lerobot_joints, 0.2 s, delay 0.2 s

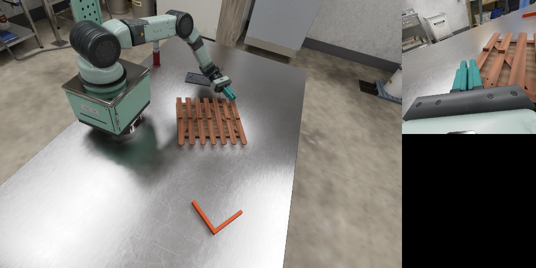R joints -70 87 -11 64 -69 76 -32, 433 359 56, 84 -51 -19, -52 -85 0, 6. Camera 527 -560 773, -16 64 -75, 92 37 12
{"j1.pos": -70.0, "j2.pos": 87.4, "j3.pos": -11.1, "j4.pos": 63.6, "j5.pos": -69.1, "j6.pos": 76.2, "j7.pos": -31.5, "grip.pos": 6}

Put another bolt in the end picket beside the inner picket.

{"j1.pos": -70.0, "j2.pos": 87.4, "j3.pos": -11.1, "j4.pos": 64.1, "j5.pos": -69.4, "j6.pos": 75.5, "j7.pos": -31.0, "grip.pos": 0}
